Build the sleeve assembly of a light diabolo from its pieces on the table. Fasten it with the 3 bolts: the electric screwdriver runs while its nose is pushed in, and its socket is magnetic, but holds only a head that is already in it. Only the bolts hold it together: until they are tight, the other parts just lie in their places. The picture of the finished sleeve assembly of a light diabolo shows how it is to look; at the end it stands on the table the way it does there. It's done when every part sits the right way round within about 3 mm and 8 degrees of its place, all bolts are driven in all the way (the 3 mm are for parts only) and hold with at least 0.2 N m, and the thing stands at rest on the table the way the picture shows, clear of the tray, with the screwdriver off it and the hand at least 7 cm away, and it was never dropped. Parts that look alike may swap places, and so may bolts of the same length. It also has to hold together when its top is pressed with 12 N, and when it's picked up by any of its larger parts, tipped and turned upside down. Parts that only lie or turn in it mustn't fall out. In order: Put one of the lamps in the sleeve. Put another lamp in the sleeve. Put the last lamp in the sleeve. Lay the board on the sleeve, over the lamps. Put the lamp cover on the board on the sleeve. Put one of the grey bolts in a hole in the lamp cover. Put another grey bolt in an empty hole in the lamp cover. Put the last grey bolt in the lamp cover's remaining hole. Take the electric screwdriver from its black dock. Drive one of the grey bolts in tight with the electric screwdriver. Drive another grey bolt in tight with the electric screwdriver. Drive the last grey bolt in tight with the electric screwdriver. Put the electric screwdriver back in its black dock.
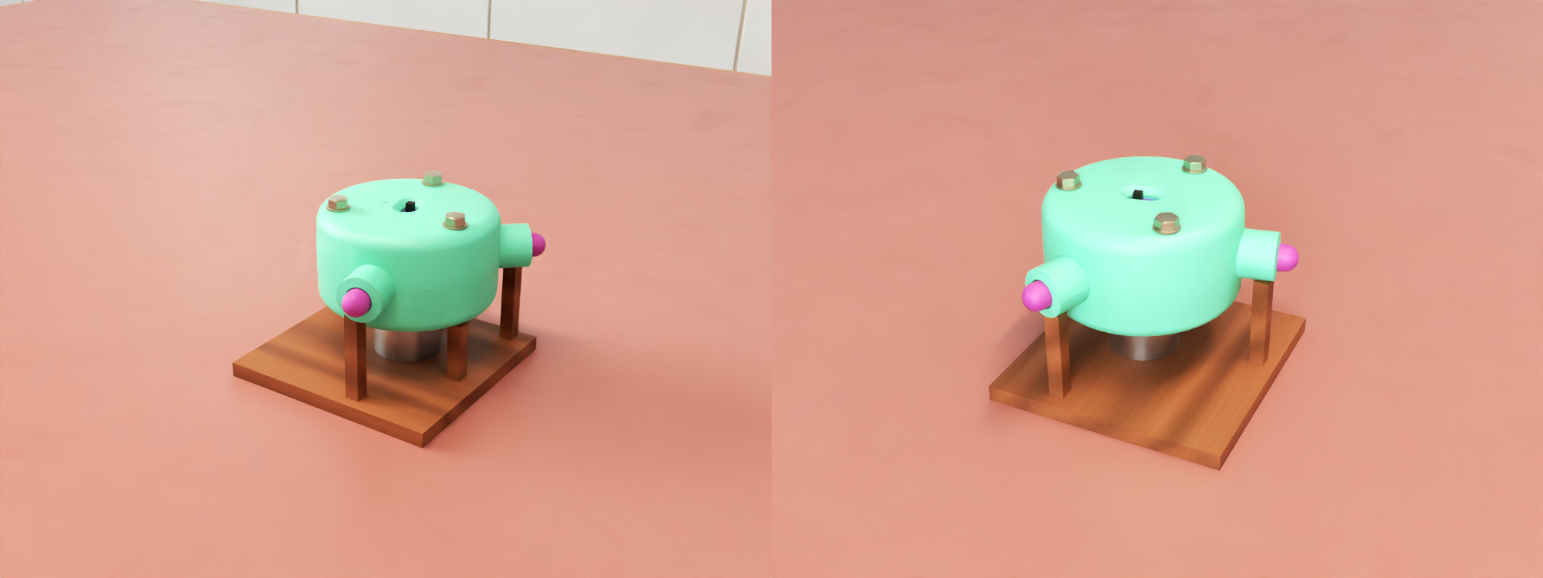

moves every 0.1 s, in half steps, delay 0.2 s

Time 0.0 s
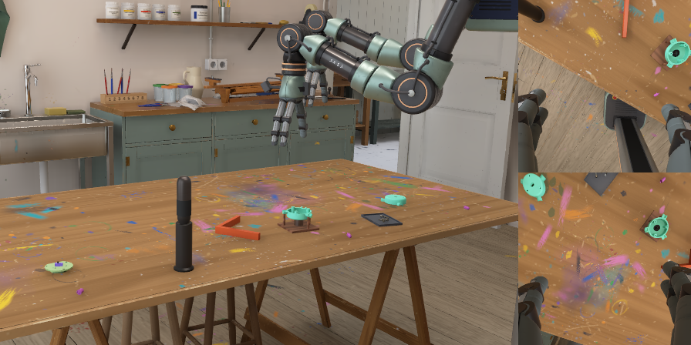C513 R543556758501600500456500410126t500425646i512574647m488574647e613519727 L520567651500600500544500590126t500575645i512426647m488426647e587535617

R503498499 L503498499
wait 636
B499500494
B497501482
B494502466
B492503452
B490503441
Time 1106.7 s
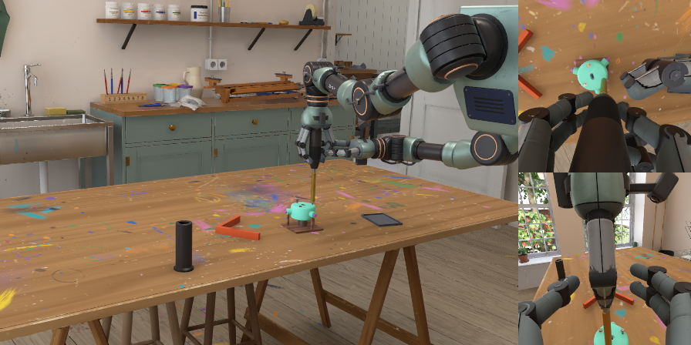C513 R546587712405500470470500595057t500462645i512537647m488537647e652573668 L540592710500600501594499533025t500521645i512479646m488479647e569541635

Lt500492497
hold
hold
Li500506498
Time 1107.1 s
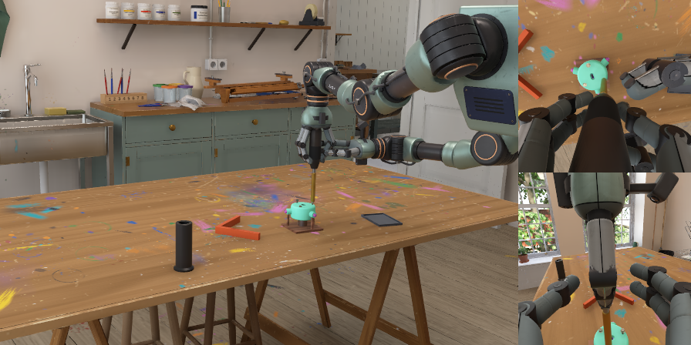C513 R546587712405500470470500595057t500462645i512537647m488537647e652573668 L540592710500600501594499533025t500521645i512479647m488479647e569541635

hold
hold
hold
hold
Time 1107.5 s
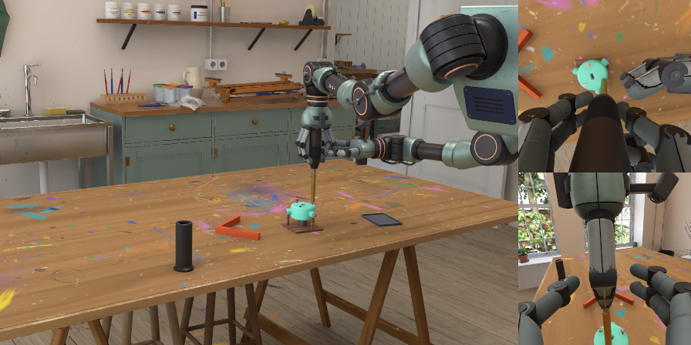C513 R546587712405500470470500595057t500462645i512537647m488537647e652573668 L540592710500600501594499533024t500521645i512479646m488479647e569541635

hold
hold
R498496495t500504500i500497500m500497500
R492496493
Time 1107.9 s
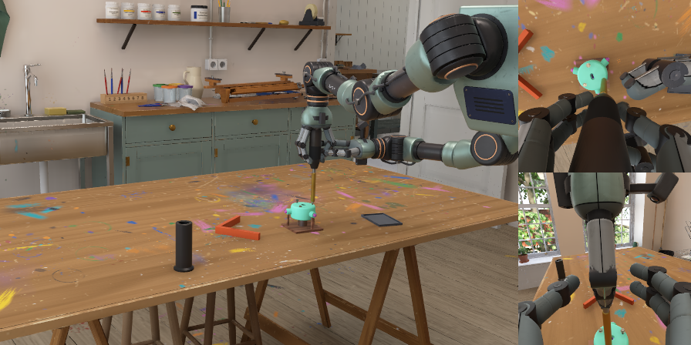C513 R546587712405500470470500595057t500462645i512537647m488537647e652573668 L540592710500600501594499533024t500521645i512479646m488479647e569541635

R484496490t500505500i500496500m500496500
R483496487i500496499m500496499
R483498487t500504499i500496499m500496499
R485498488499500502500t500504499i500496499m500496499
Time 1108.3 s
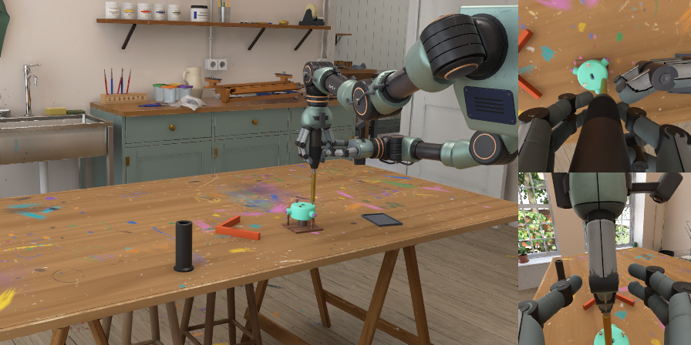C513 R545587711405500470470500595051t500466645i512534647m488534647e651573668 L540592710500600501594499533024t500521645i512479646m488479647e569541635

R490498492t500504500i500497500m500497500
R496498494i500497500m500497500
Rt500502500i500497500m500497500
Rt500499501i500500501m500500501
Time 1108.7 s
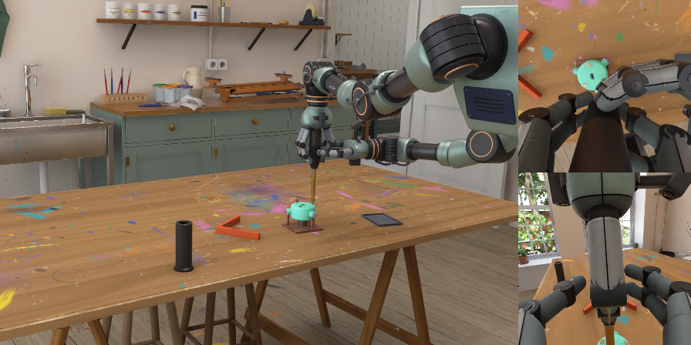C513 R541587709405499470470500595042t500471645i512530646m488530646e648572668 L540592710500600501594499533024t500521645i512479646m488479647e569541635

Rt500501500i500500501m500500501
Rt500504500i500498500m500498500
hold
Rt500504499i500497499m500497499
